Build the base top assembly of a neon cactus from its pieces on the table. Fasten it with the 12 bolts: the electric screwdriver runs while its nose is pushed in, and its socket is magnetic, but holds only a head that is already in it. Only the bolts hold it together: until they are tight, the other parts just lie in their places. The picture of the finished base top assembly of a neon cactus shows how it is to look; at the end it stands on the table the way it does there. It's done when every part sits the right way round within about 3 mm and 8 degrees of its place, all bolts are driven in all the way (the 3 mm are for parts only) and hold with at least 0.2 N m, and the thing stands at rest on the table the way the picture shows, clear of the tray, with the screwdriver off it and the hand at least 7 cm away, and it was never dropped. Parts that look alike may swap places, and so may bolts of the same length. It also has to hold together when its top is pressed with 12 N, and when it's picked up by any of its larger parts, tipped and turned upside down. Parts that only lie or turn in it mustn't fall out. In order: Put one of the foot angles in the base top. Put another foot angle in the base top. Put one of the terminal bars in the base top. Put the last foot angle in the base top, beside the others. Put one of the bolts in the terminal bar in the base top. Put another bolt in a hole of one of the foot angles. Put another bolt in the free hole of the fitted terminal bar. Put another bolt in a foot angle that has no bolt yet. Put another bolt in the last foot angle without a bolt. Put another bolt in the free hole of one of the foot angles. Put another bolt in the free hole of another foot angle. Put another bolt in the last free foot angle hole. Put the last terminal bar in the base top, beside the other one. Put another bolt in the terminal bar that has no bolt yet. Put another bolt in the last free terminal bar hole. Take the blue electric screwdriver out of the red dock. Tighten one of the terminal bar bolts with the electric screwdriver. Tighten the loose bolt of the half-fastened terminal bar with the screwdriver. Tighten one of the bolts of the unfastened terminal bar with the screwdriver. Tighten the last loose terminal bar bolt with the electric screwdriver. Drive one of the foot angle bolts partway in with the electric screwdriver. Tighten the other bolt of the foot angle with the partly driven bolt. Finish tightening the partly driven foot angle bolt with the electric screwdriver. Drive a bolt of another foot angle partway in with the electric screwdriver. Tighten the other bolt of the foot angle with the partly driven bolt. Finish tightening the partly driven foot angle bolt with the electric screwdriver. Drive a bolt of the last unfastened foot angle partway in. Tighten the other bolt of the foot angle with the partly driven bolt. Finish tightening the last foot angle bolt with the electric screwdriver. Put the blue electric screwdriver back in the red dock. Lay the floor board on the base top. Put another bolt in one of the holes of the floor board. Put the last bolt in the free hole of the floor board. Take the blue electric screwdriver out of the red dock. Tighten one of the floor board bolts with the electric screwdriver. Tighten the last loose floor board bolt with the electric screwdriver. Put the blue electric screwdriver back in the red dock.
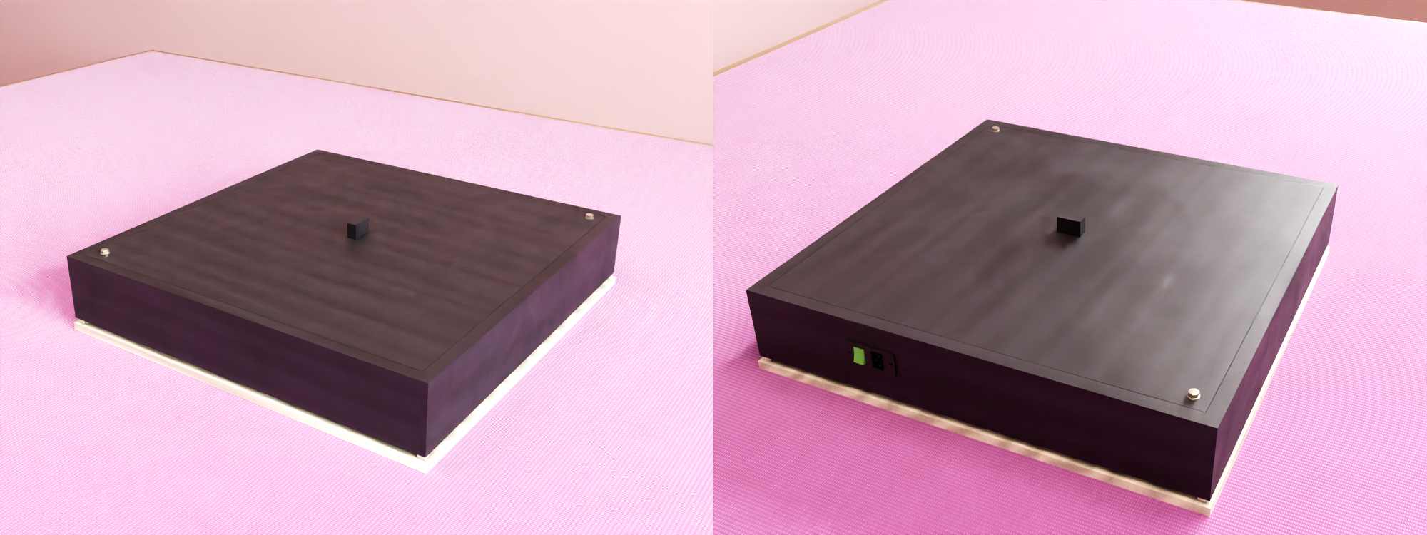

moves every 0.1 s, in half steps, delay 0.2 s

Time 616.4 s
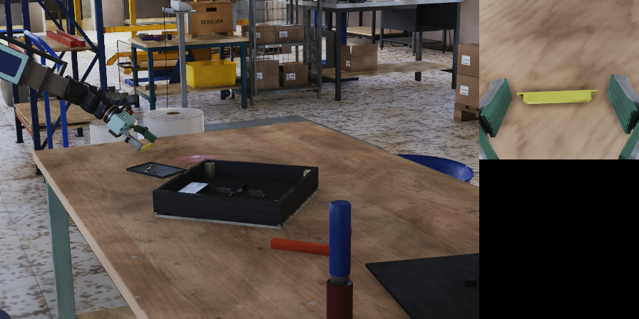C514 R425641864577557472466500406091e362596869

hold
R500502500
hold
hold
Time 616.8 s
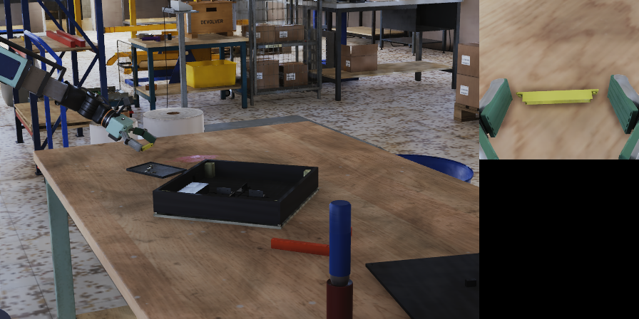C514 R425641864581551471466500406091e360600869

R500500500
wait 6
R497498501
R497498501500500500460
R497498501500500500460
R500500500500500500460
R500502500500500500460
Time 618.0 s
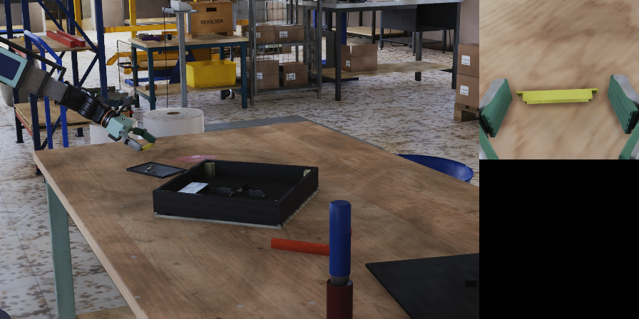C514 R425641864581551471466500406091e360600870

R500502500500500500490
R500502500500500500490
R500502500500500500490
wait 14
R501500498502500505500
R503500499505500512500
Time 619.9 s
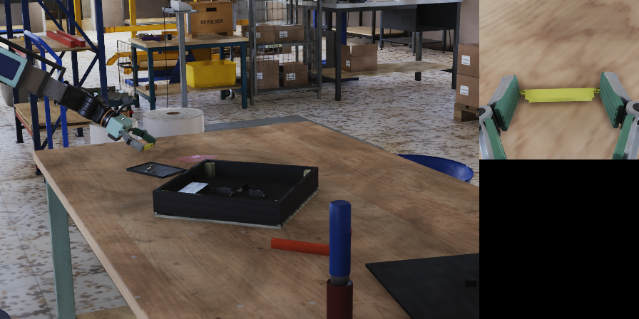C514 R424641864581551471466500406077e359600870

R504500498510500524500
R505500498513500535500
R505500498514500540500
R505500498517498544500
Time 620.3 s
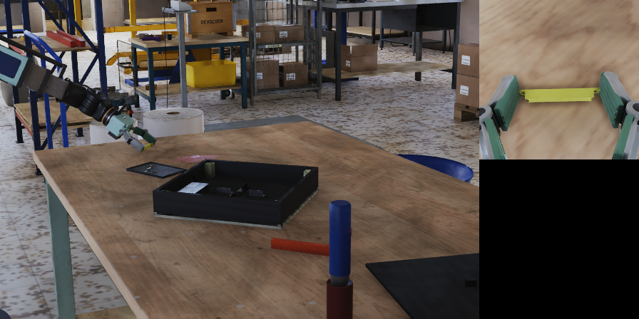C514 R425641864577558472466500406077e361598869

R505500498517498544500
R507500499516500546500
R507500499517500547500
R506502501517500547500
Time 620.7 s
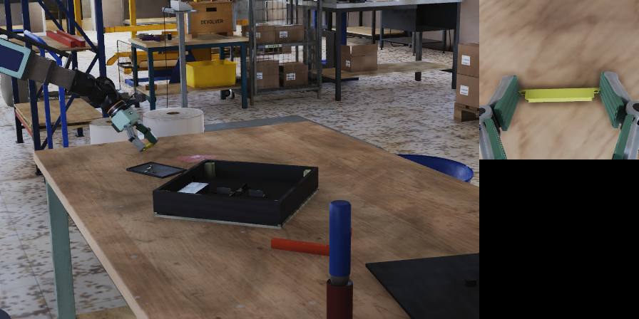C514 R426641863562576478467500406077e368589866

R504502500517498547500
R504504500517498547500
R504504500517500547500
R504504500517500547500
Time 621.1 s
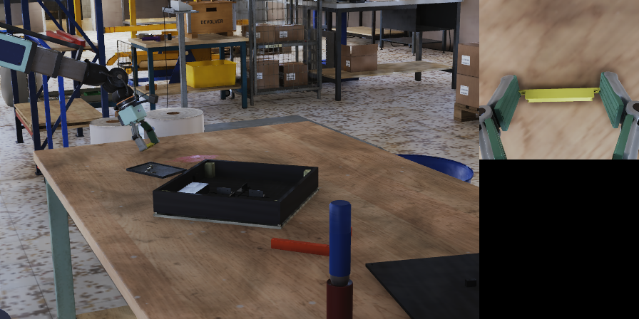C514 R426642863541590486467500406077e379583863

R504504500517500547500
R504506500517500547500
R505504498514500540500
R503506499513500535500
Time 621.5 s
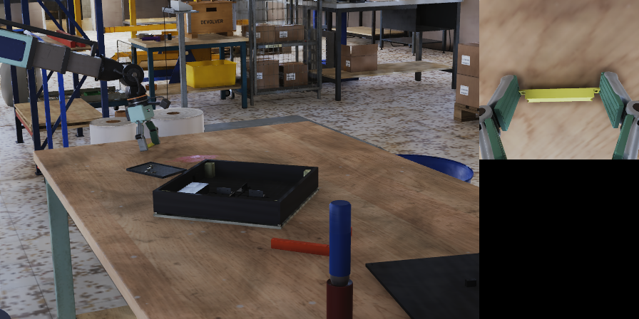C514 R427642863518598494467501406077e392579860

R503504499508500523500
R500502500504498514514
hold
hold
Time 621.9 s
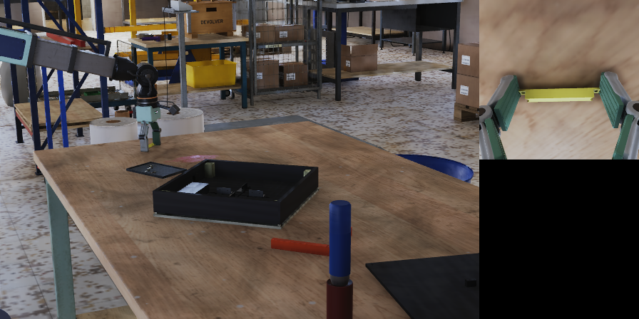C514 R428643863502600500467501406077e403579857

hold
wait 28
R500500500500502500487
R499496502
R497494501
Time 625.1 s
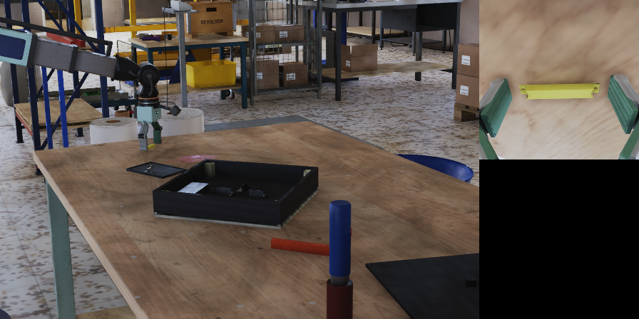C514 R428643863499600501468500405091e404579857

R495492502501502498500
R492492502
R492494502
R494498503500502500500
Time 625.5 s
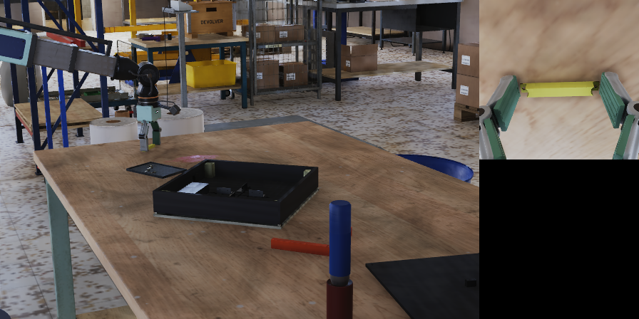C514 R427642863499600501467500406078e404579857

hold
hold
hold
hold
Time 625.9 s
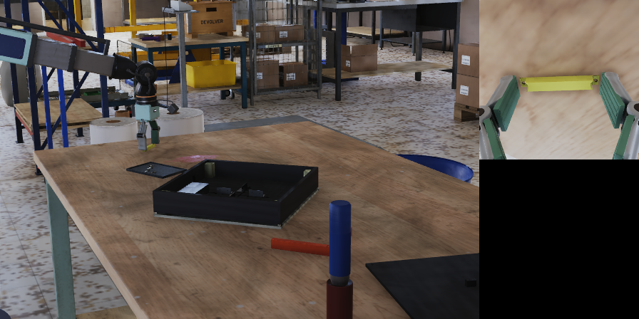C514 R426642864500600501466501406078e403578857

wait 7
R500500500500500500460
R500500500500500500460
R500500500500500500460
R500500500500500500460
R500502500500500500490
R500502500500500500490
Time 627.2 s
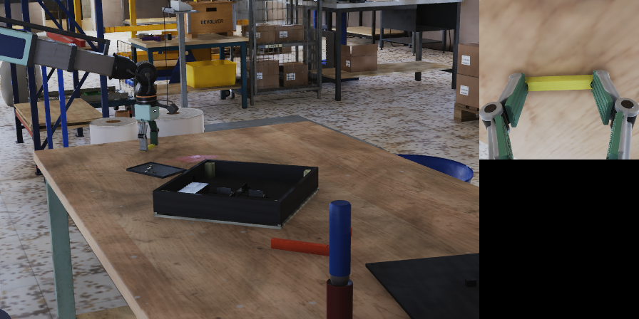C514 R426642864500600501466501406064e403578857

R500502500500500500490
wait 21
R501500498
R501496498
R501492498
R500486500
R500478500
R500466500
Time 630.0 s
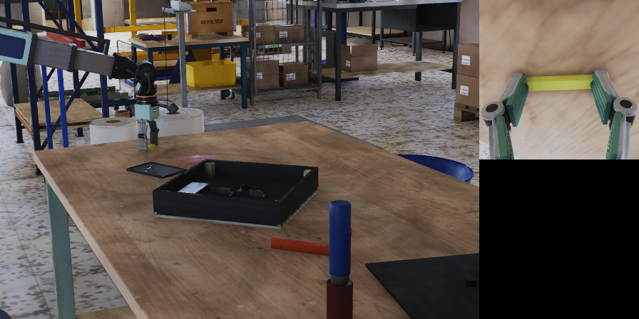C514 R426641864500600501466501406063e403578857

R500450500
R500430500
R500410500
R501398498
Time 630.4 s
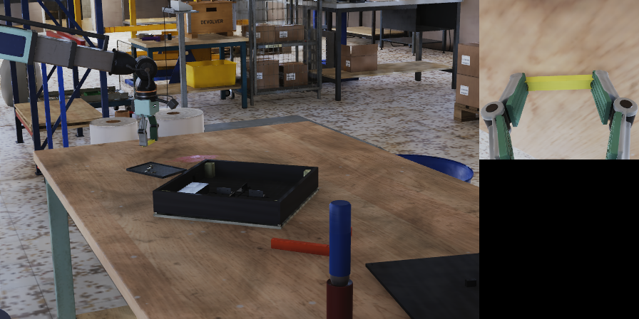C514 R426637864500600501466501406063e402574857

R501398498
R501414498
R498436499
hold
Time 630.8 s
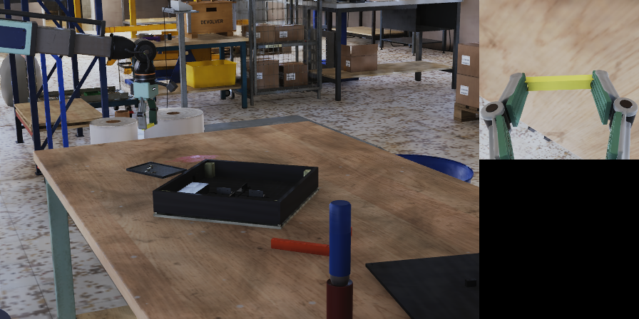C514 R426622863500600501466501406063e402562856

R500482500
hold
hold
hold
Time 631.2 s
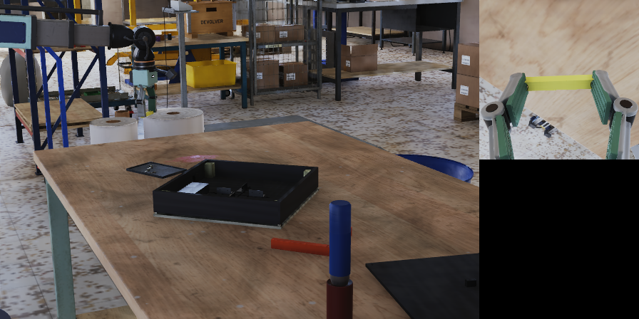C514 R426614863500600501466501406063e402555856

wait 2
B500497500
B500491500
B500482500
B500473500
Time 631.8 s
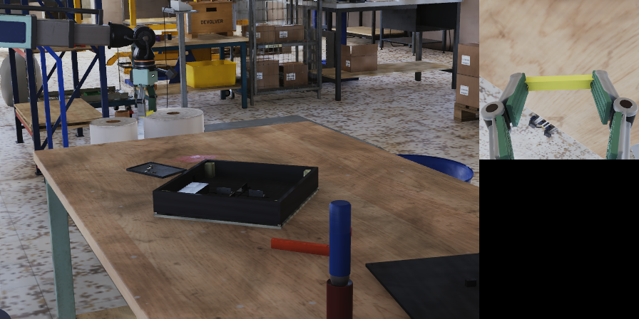C514 R426614863500600501466501406063e402555856

B500465500
B499458500
B499451501
B500445501
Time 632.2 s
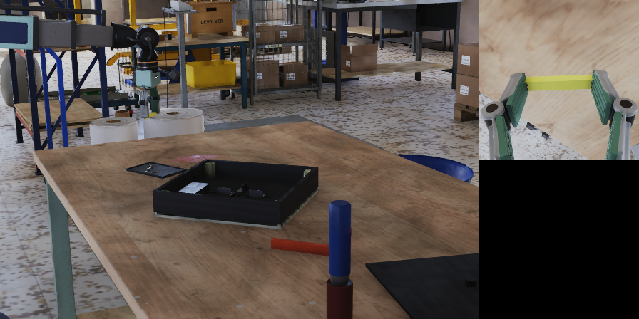C514 R430614854500600501466501406063e406555847

B500439500
B500435500
B500431500
B499429501
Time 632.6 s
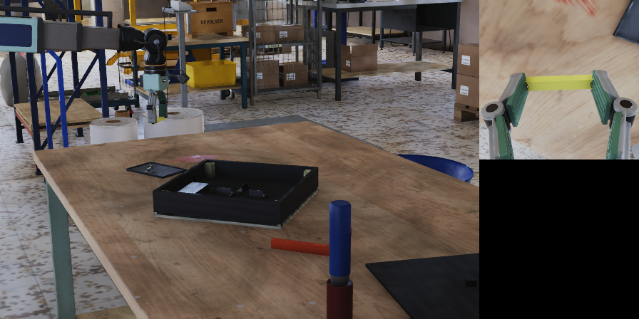C514 R437614837500600501466501406063e414555826

B499427501
B500426501
B500425500
B499426500
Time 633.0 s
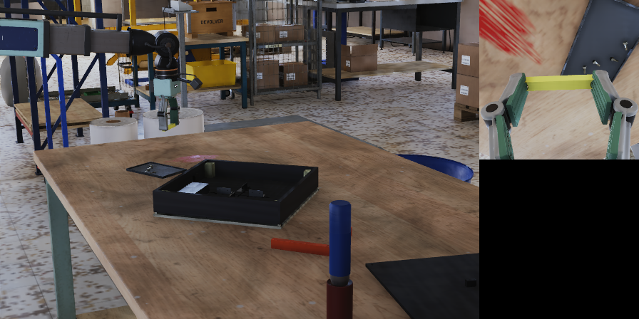C514 R449614806500600501466501406063e425555799

B499429500
B500432500
B500436501
B499440501
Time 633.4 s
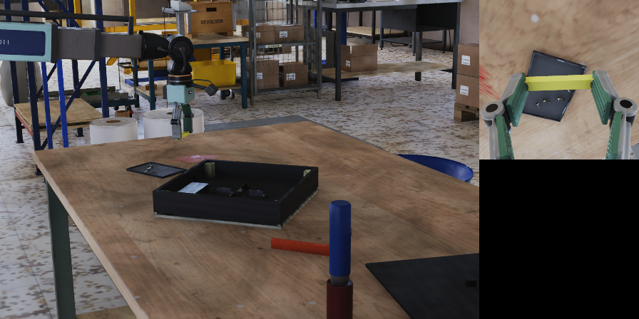C514 R461614778500600501466501406063e436555771

B499446500
B500452500
B500459500
B499466500
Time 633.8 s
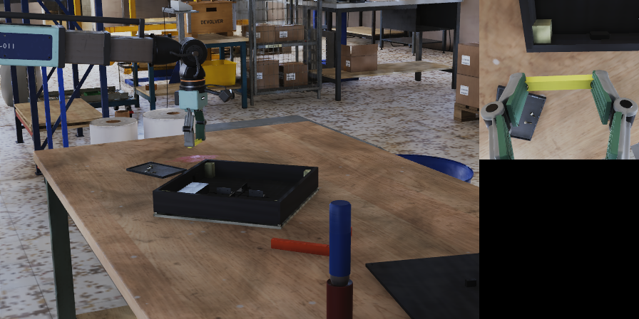C514 R470614755500600501466501406063e446555747

B500474500
B500483500
B500491500
hold
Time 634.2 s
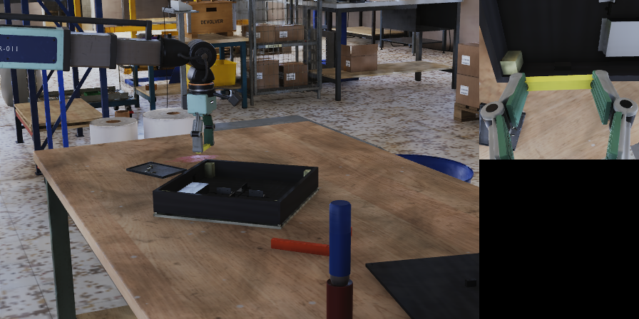C514 R476614741500600501466501406063e452555734

hold
hold
hold
hold
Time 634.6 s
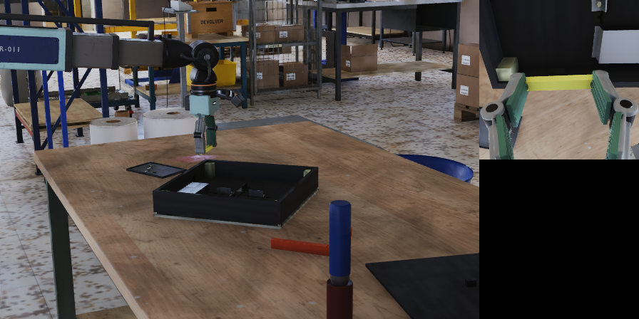C514 R477614739500600501466501406063e452555732

hold
hold
hold
hold
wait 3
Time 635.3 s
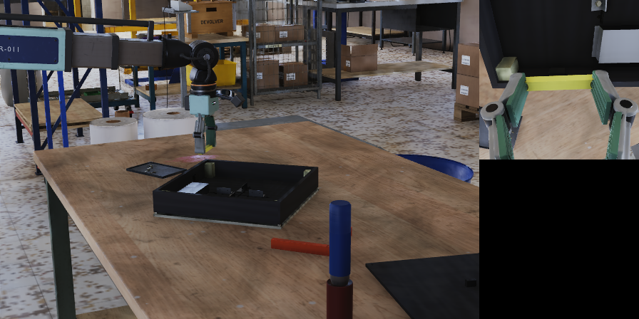C514 R477614739500600501466501406063e452555732

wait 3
R500494500
R500488500
R506482494
R513480485
R525482464
R539486444
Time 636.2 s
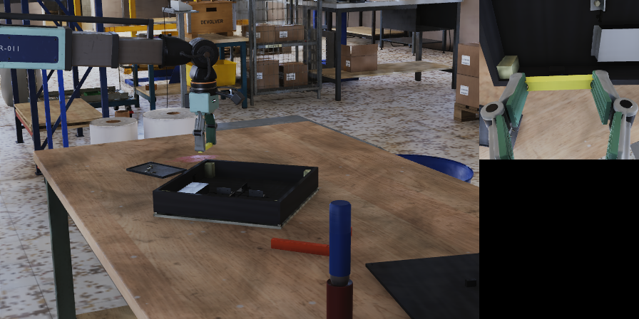C514 R477612739500600501466501406063e452554732

R554492420
R569498403
R577506392497502501500
R582514383
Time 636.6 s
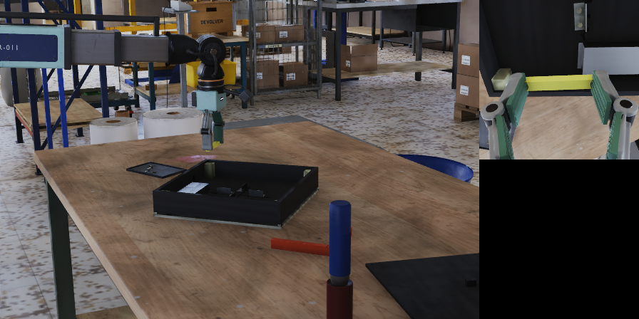C514 R483610730500600501466501406063e457552726

R582522379
R582528376
R581538378500502500500
R576548382
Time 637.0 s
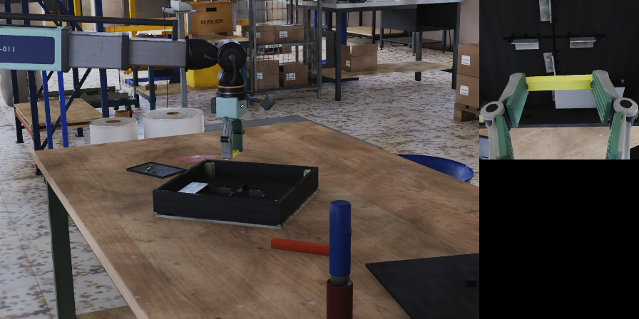C514 R495612712499600501466500406063e469553712

R568560396
R557566411
R541562436
R525554459
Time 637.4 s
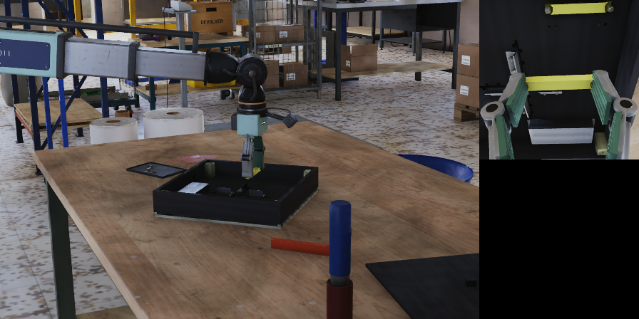C514 R507620695499600501465501406063e481559696

R514542480
R505530491
R502522497
R500516500
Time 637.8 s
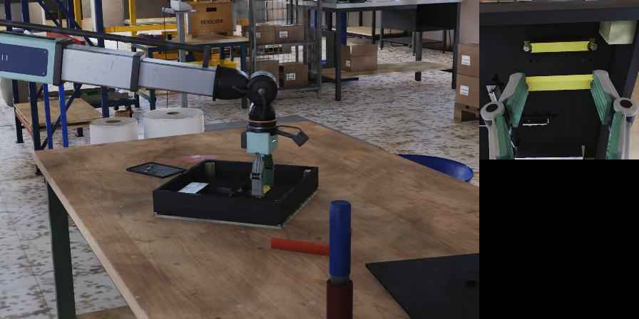C514 R511628688499600501465500406063e486567689

hold
hold
hold
hold
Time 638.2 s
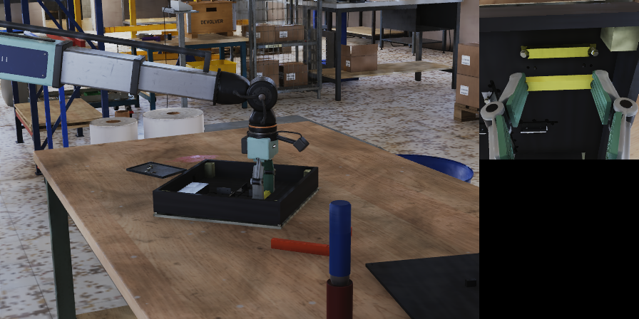C514 R511630688499600501465500406063e486569689

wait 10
R501504498
R501516498
R501526498
R501530498
R501528498
R501520498500502500500
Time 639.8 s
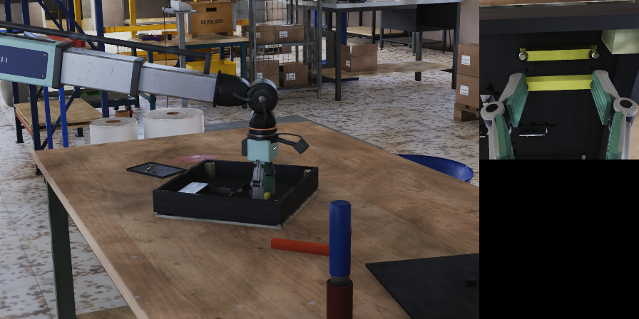C514 R511632688499600501465500406063e487571689

R501514498
R500508500
R500506500
hold
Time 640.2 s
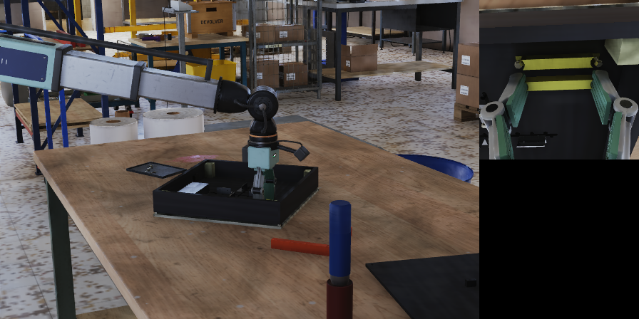C514 R512636688499600501464500407063e487574689

R500504500
R500506500
hold
R500506500
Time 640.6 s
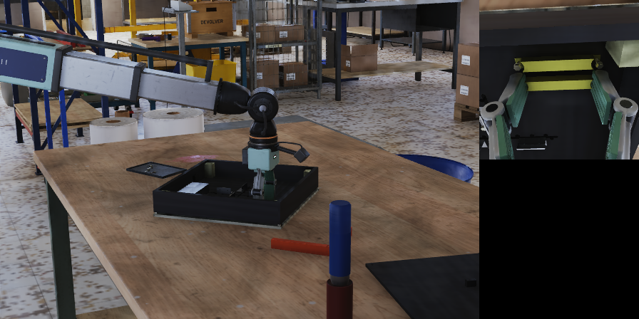C514 R512636688499600501464501407063e487575689

R500506500
hold
hold
hold
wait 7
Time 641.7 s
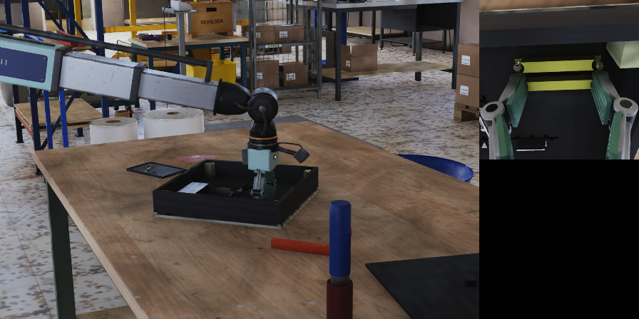C514 R512637688500600501464501407063e487575689

hold
hold
hold
hold
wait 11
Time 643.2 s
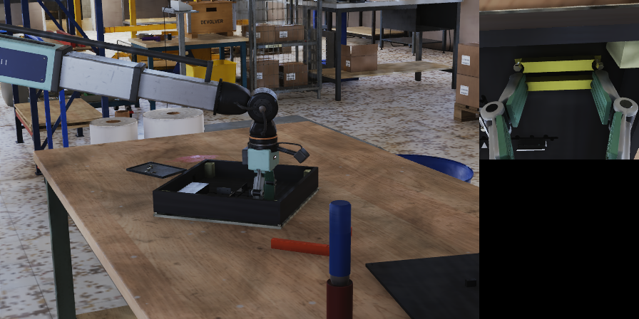C514 R512637688500600501464501407063e487575689

hold
hold
hold
hold
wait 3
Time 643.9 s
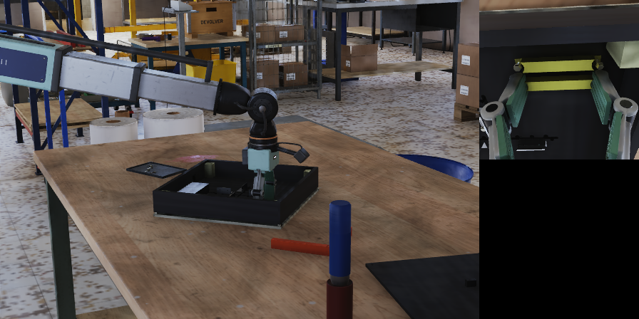C514 R512637688500600501464501407063e487575689

hold
hold
hold
hold
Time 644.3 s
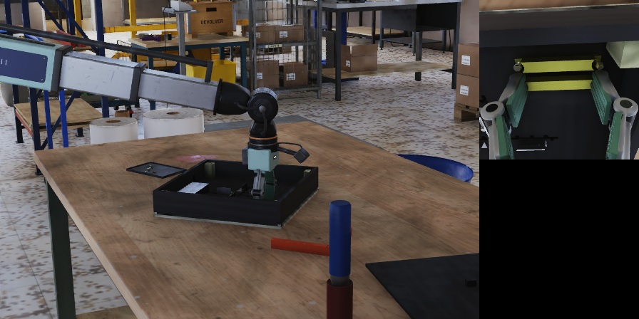C514 R512637688500600501464501407063e487575689

hold
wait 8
R501502498
R501500498497500501514
R501500498497500501507
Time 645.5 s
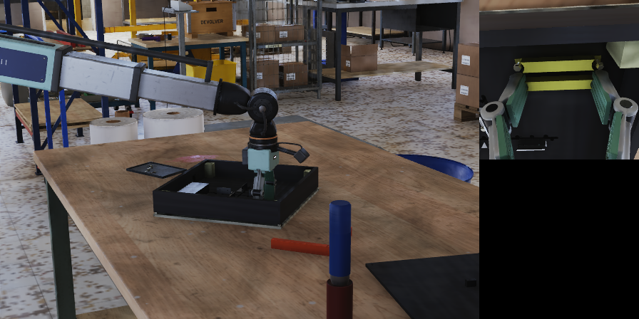C514 R512637688500600501464501407063e487575689

hold
hold
R500498500
R500496500
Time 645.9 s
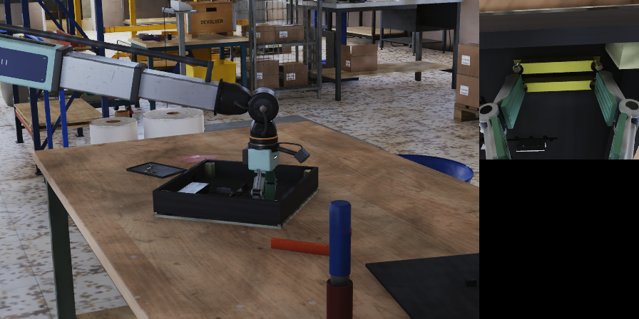C514 R512637688499600500464500407070e487575689

R500492500
R500488500
R500480500
R500472500
